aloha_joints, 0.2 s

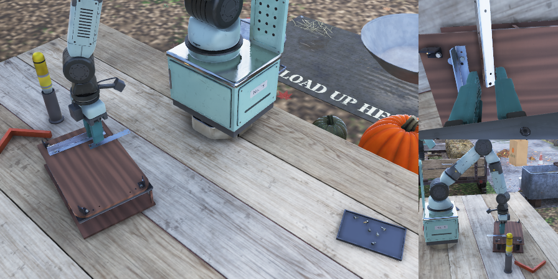R joints 3 41 -13 124 23 17 -26, 375 -124 110, -1 -3 -100, 13 99 -3, 21. Camera 835 708 871, -56 -51 -66, -67 75 -1
[0.044, 0.715, -0.218, 2.170, 0.399, 0.289, -0.461, 0.23]

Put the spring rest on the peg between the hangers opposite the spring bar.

[0.048, 0.751, -0.214, 2.162, 0.445, 0.268, -0.407, 0.23]
